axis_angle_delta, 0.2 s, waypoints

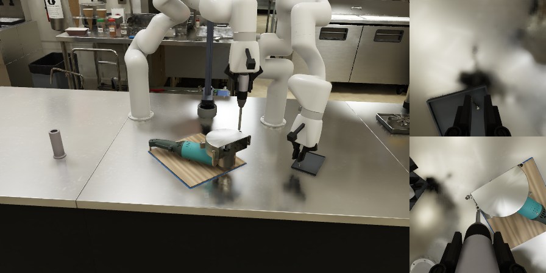R 411 137 306, 18 4 -98, 17 -98 -1, 38. L 451 366 59, 15 -15 -98, -71 -70 0, 15. Camera 1468 48 674, -88 -3 -48, -5 100 3

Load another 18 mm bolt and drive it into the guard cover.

right position: 0.0 -0.1 0.3; rotation: -0.59 -0.22 0.78 0.5; gripper: 0.0
left position: 0.0 0.0 0.0; rotation: -0.92 0.03 -0.39 0.1
